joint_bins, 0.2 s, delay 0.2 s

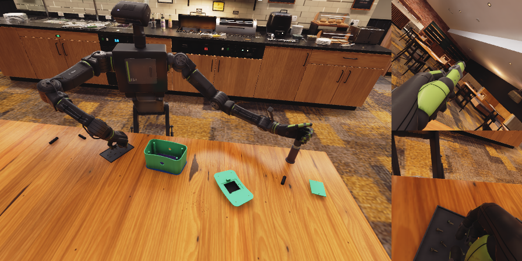R joints 82 34 -103 89 117 -76 -80, 386 -127 25, -8 -20 -98, -65 75 -10, 2, tips 18 34 106, 18 60 108, 6 43 74, -10 40 66, -22 39 59. L joints 33 43 21 37 -17 16 118, 580 746 183, 100 -2 2, -2 -97 -23, 0, tips 65 -96 80, 23 -75 102, 5 -60 93, -13 -56 89, -31 -66 89. Torso joints 360. Base. Camera 1233 145 748, -80 13 -59, 12 99 5

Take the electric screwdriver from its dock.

128 128 128 128 128 128 128 7 128 128 128 128 128 128 128 128 128 128 128 128 128 128 128 128 128 128 128 128 128 128 0 125 127 127 128 131 126 128 129 126 128 129 127 128 129 128 128 128 128 128
